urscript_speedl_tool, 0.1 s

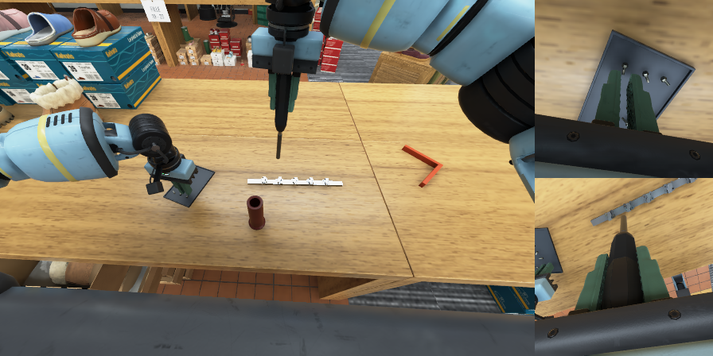R 32 213 359, -1 100 -1, 98 1 -22, 27. L -248 462 306, 0 100 0, -98 0 19, 9. Base. Camera 1254, 0 80 60, 100 0 0

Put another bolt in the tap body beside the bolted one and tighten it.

speedl(in_tool([0.000, 0.000, 0.000, 0.00, 0.00, 0.00]), a=5) # right
rq_move(255) # right
speedl(in_tool([-0.006, -0.004, 0.010, 0.00, 0.00, 0.00]), a=5) # left
rq_move(233) # left
set_base([0.000, 0.000, 0.00])
